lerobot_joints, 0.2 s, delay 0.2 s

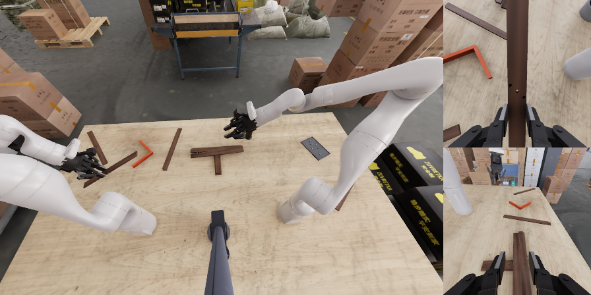R joints -47 53 -78 124 -1 19 79, 403 -75 219, 5 81 -58, 100 -2 5, 38. L joints -68 24 -17 115 -8 61 131, 269 516 154, 0 -39 -92, -96 -25 11, 27. Camera -89 -5 814, 56 -4 -83, -7 -100 0
{"right_j1.pos": -47.3, "right_j2.pos": 52.9, "right_j3.pos": -77.6, "right_j4.pos": 124.4, "right_j5.pos": -1.1, "right_j6.pos": 18.9, "right_j7.pos": 78.6, "right_grip.pos": 44, "left_j1.pos": -68.3, "left_j2.pos": 24.2, "left_j3.pos": -16.7, "left_j4.pos": 115.1, "left_j5.pos": -8.3, "left_j6.pos": 60.7, "left_j7.pos": 131.1, "left_grip.pos": 32}

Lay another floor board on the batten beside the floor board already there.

{"right_j1.pos": -58.3, "right_j2.pos": 79.2, "right_j3.pos": -87.2, "right_j4.pos": 124.0, "right_j5.pos": -0.6, "right_j6.pos": 24.4, "right_j7.pos": 88.1, "right_grip.pos": 44, "left_j1.pos": -66.5, "left_j2.pos": 23.9, "left_j3.pos": -22.2, "left_j4.pos": 117.3, "left_j5.pos": -17.5, "left_j6.pos": 67.4, "left_j7.pos": 131.5, "left_grip.pos": 21}
